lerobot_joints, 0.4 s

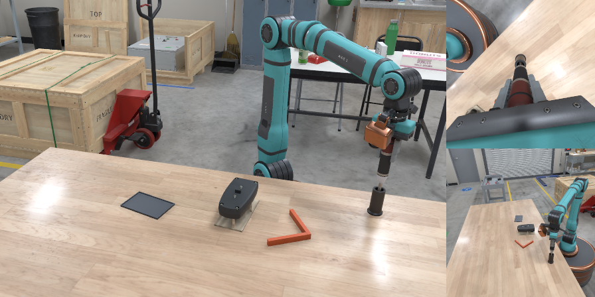R joints -46 -7 106 0 81 73, 422 380 205, 0 0 -100, 45 89 0, 33. Camera 1648 191 787, -87 -23 -44, -26 97 1
{"j1.pos": -46.4, "j2.pos": -7.0, "j3.pos": 106.3, "j4.pos": 0.0, "j5.pos": 80.6, "j6.pos": 73.0, "grip.pos": 30}

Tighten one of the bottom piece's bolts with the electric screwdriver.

{"j1.pos": -41.1, "j2.pos": -10.6, "j3.pos": 103.2, "j4.pos": 0.0, "j5.pos": 87.3, "j6.pos": 67.6, "grip.pos": 0}
